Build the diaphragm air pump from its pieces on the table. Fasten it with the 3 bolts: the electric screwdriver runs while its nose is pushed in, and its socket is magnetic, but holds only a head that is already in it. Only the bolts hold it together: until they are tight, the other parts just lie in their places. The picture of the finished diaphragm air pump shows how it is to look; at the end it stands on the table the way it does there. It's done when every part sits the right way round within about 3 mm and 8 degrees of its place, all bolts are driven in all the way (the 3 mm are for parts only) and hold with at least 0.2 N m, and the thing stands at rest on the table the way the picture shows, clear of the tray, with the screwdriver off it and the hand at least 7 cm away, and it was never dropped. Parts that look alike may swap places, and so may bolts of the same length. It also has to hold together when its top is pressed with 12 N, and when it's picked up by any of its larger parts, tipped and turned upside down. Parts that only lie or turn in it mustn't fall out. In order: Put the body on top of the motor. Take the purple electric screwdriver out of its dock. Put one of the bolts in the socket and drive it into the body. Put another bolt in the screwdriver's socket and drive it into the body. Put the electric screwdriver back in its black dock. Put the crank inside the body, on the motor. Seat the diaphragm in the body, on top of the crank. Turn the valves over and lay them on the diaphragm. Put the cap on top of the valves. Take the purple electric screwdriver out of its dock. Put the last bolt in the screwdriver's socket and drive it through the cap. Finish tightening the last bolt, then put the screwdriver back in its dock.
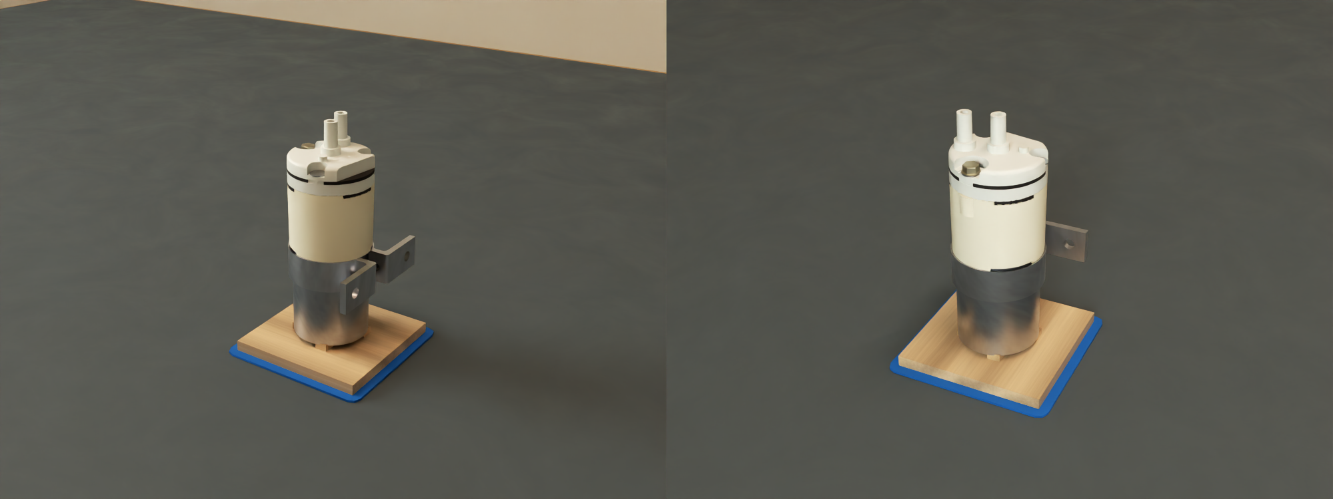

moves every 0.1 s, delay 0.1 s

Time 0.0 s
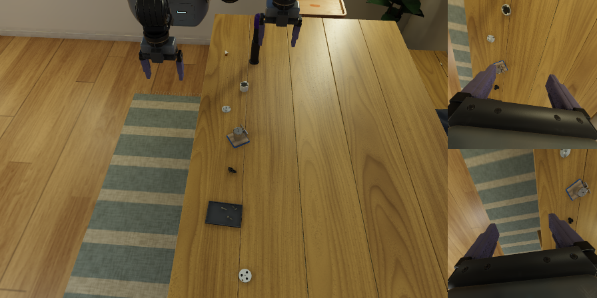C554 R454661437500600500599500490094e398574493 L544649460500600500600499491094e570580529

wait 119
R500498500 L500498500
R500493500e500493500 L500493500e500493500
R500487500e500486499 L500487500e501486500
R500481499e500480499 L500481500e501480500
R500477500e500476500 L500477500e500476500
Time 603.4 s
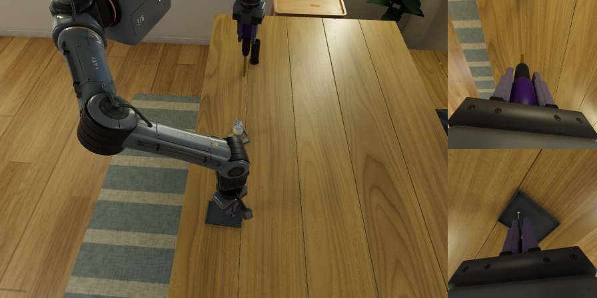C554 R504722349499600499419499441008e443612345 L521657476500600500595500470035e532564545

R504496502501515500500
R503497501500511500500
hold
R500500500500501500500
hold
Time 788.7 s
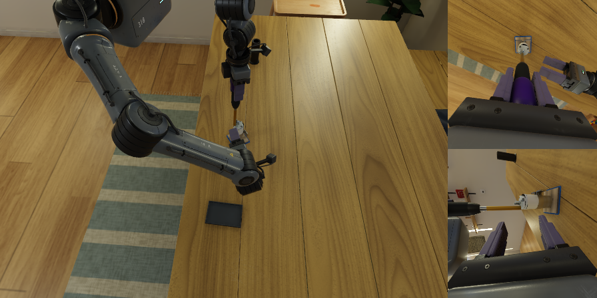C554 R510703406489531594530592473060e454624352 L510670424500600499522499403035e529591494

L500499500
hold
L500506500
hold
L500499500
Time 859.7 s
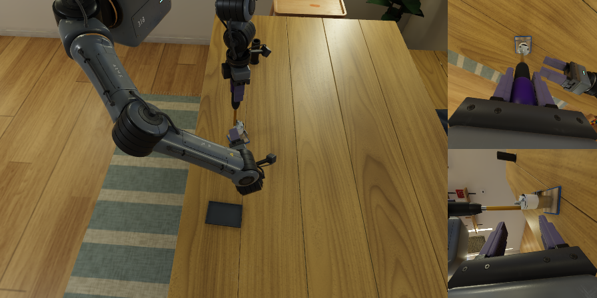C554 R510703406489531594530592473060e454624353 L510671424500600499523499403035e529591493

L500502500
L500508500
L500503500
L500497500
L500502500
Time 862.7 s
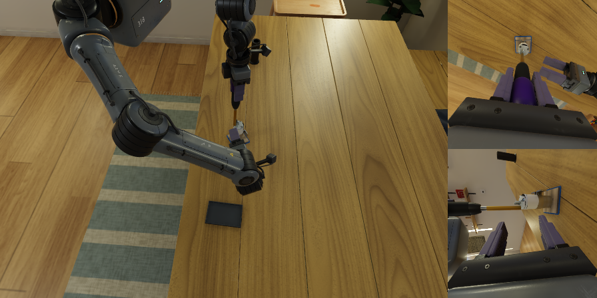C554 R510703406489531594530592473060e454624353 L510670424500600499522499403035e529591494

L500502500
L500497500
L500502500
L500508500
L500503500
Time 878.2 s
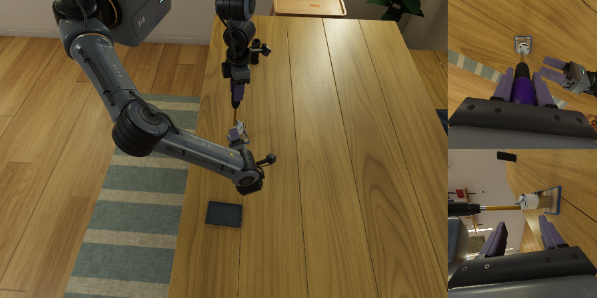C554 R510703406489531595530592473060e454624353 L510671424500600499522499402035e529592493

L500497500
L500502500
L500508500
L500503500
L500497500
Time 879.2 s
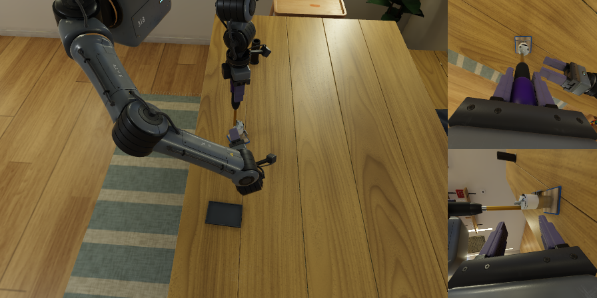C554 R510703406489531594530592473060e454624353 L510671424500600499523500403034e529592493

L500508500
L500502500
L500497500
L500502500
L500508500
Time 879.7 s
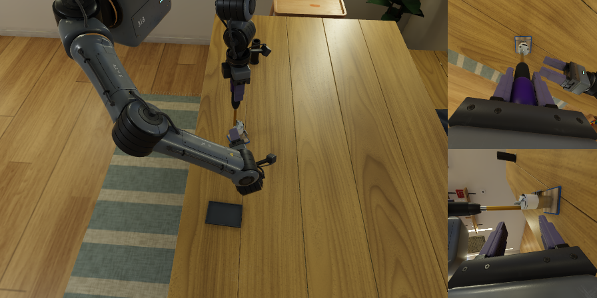C554 R510703406489531594530592473060e454624353 L510670424500600499522499403035e529591493

L500503500
L500497500
L500502500
L500508500
L500503500
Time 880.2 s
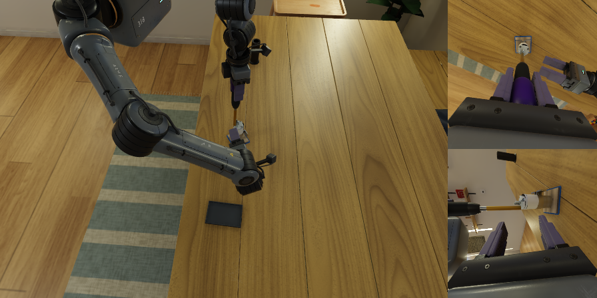C554 R510703406489531594530592473060e454624353 L510671424500600499522499402035e529592493

L500497500
L500502500
L500508500
L500503500
L500497500
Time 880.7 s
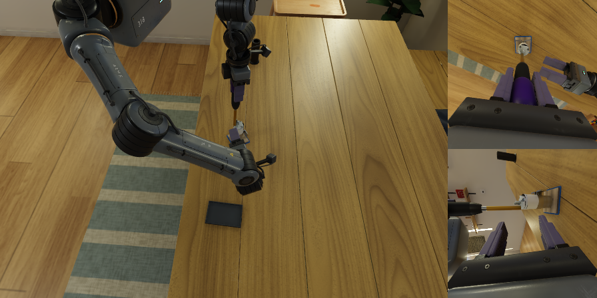C554 R510703406489531594530592473060e454624353 L510671424500600499523499403034e529592493

L500502500
L500508500
L500503500
L500497500
L500502500
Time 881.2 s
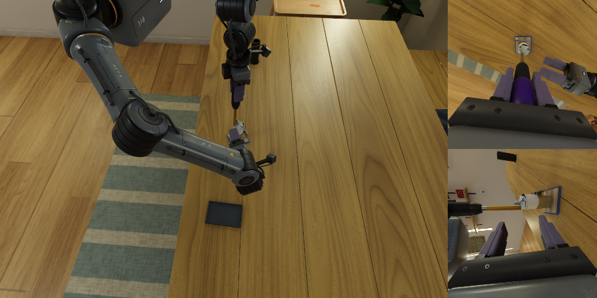C554 R510703406489531594530592473060e454624353 L510671424500600499523500403034e529592493

L500508500
L500503500
L500497500
L500502500
L500508500
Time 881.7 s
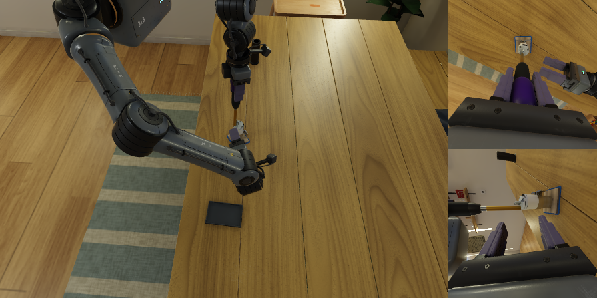C554 R510703406489531594530592473060e454624353 L510670424500600499522499403034e529591493

L500503500
L500496500
hold
L500499500
L500499500
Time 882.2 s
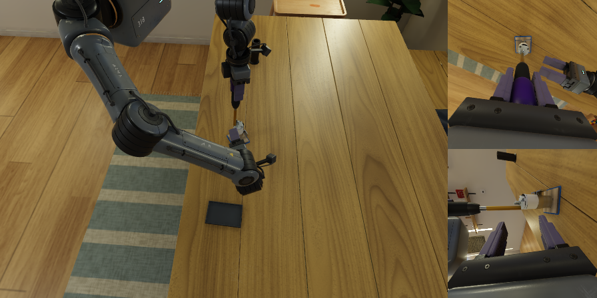C554 R510703406489531595530592473060e454624353 L510670424500600499522499402034e529591494

hold
L500500500
L500505500
L500508500
L500503500
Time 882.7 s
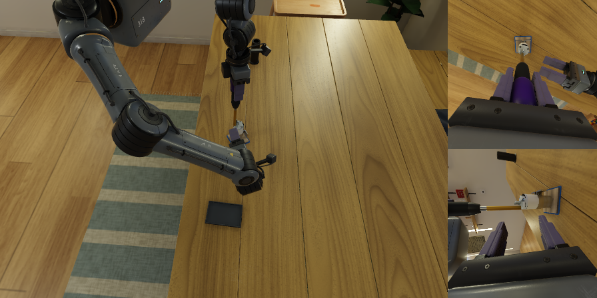C554 R510702406489531594530592473060e454624353 L510671425500600499522499402035e529592494

L500497500
L500502500
L500508500
L500503500
L500497500
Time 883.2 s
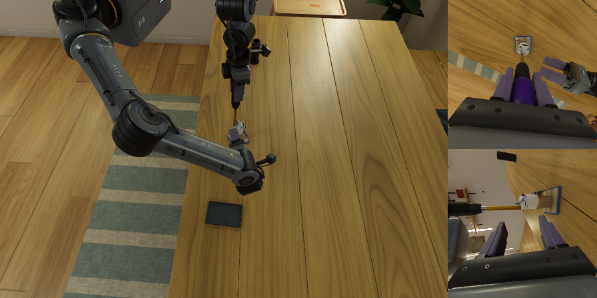C554 R510703406489531594530592473060e454624353 L510671424500600499523499403034e529592493

L500502500
L500508500
L500503500
L500497500
L500502500
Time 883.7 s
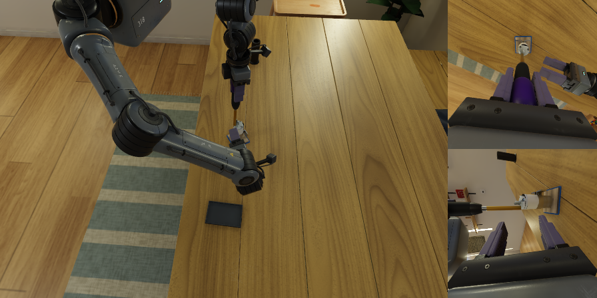C554 R510703406489531594530592473060e454624353 L510671424500600499523500403034e529592493

L500508500
L500503500
L500497500
L500502500
L500508500
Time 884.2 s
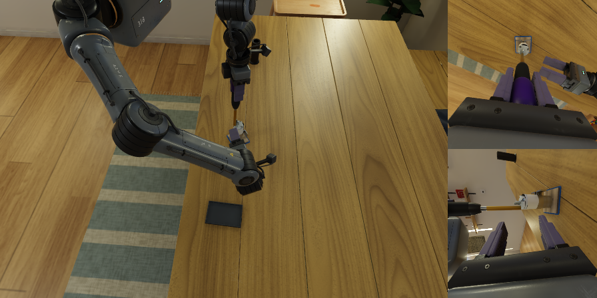C554 R510703406489531594530592473060e454624353 L510670424500600499522499403034e529591493

L500503500
L500497500
L500502500
L500508500
L500503500
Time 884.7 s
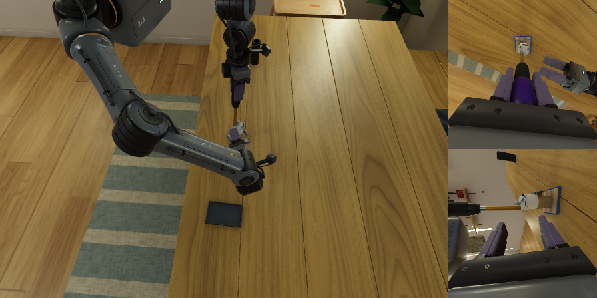C554 R510703406489531595530592473060e454624353 L510671424500600499522499402035e529592493

L500497500
L500502500
L500508500
L500503500
L500497500
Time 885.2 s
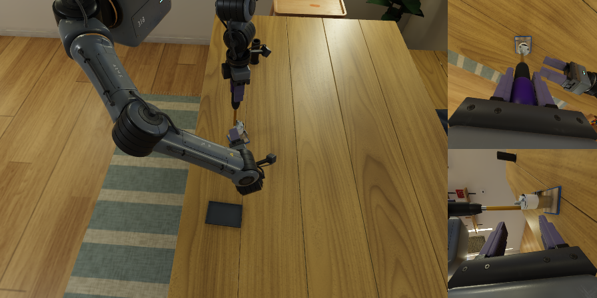C554 R510703406489531594530592473060e454624353 L510671424500600499523499403034e529592493

L500502500
L500508500
L500503500
L500497500
L500502500
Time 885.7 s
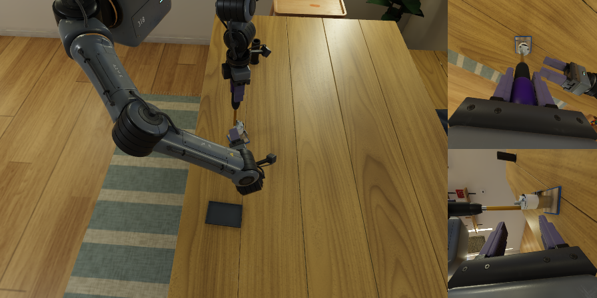C554 R510703406489531594530592473060e454624353 L510671424500600499523500403034e529592493

L500508500
L500503500
L500497500
L500502500
L500508500
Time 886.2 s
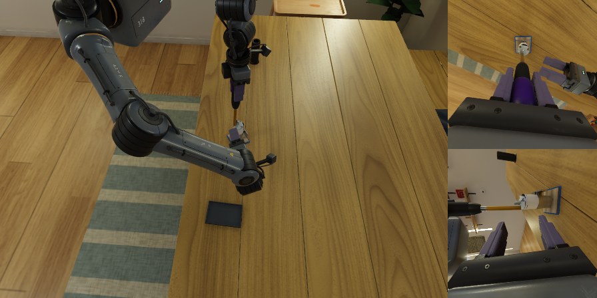C554 R510703406489531594530592473060e454624353 L510670424500600499522499403034e529591493

L500503500
L500497500
L500502500
L500508500
L500502500
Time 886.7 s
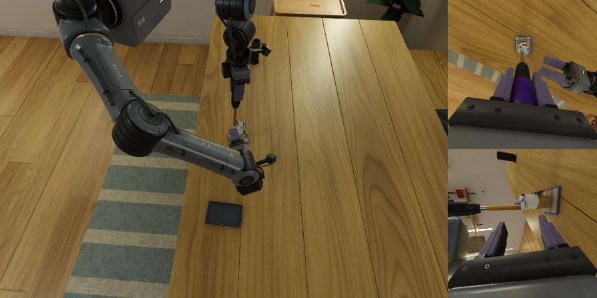C554 R510703406489531595530592473060e454624353 L510671424500600499522499402035e529592493

L500497500
L500502500
L500508500
L500503500
L500497500
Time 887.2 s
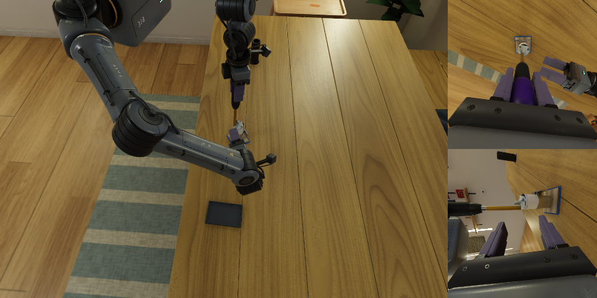C554 R510703406489531594530592473060e454624353 L510671424500600499523499403034e529592493

L500502500
L500508500
L500503500
L500497500
L500502500
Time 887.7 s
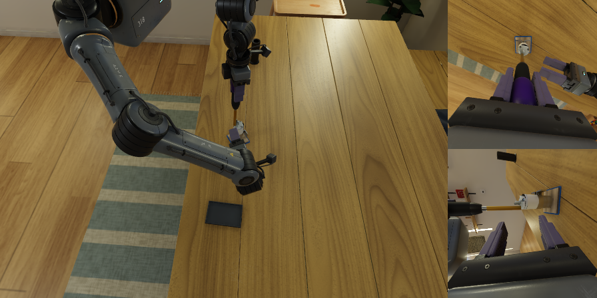C554 R510703406489531594530592473060e454624353 L510671424500600499523500403034e529592493

L500508500
L500502500
L500497500
L500502500
L500508500
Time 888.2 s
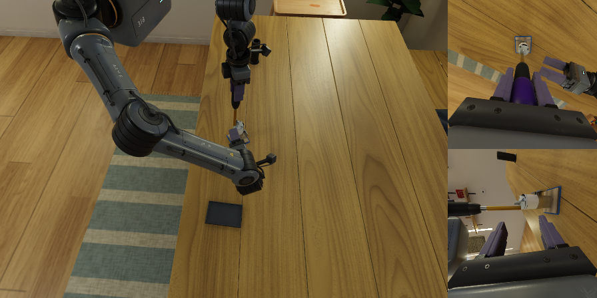C554 R510703406489531594530592473060e454624353 L510670424500600499522499403035e529591493

L500503500
L500497500
L500502500
L500508500
L500503500
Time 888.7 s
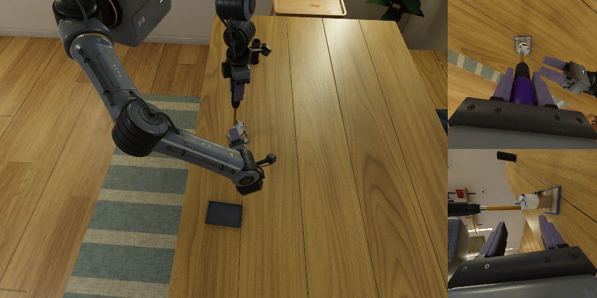C554 R510703406489531594530592473060e454624353 L510671424500600499522499402035e529592493

L500497500
L500502500
L500508500
L500502500
L500497500
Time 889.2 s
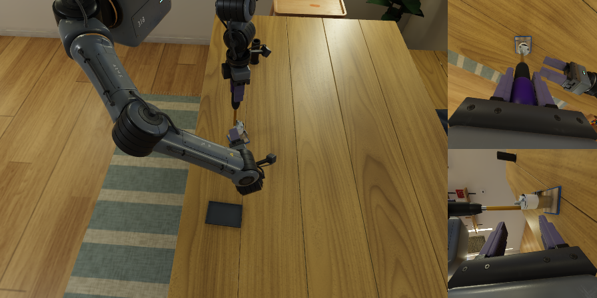C554 R510703406489531594530592473060e454624353 L510671424500600499523499403034e529592493

L500502500
L500508500
L500503500
L500497500
L500502500
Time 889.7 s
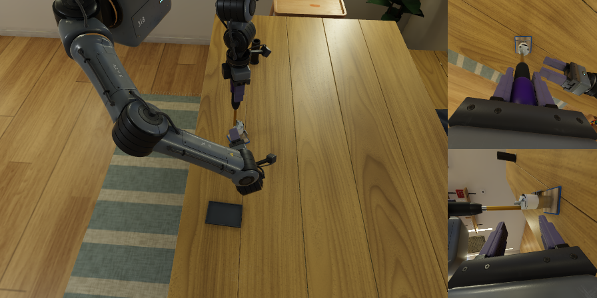C554 R510703406489531594530592473060e454624353 L510671424500600499523500403034e529592493

L500508500
L500503500
L500497500
L500502500
L500508500
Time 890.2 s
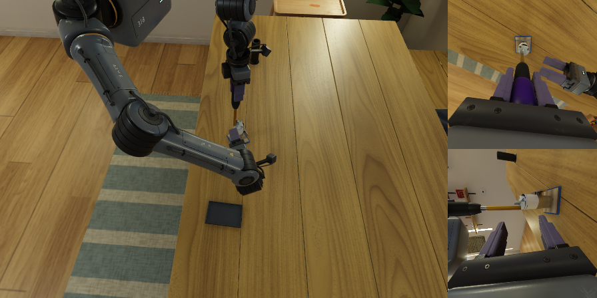C554 R510703406489531594530592473060e454624353 L510670424500600499523499403034e529591493

L500503500
L500496500
hold
L500499500
L500499500
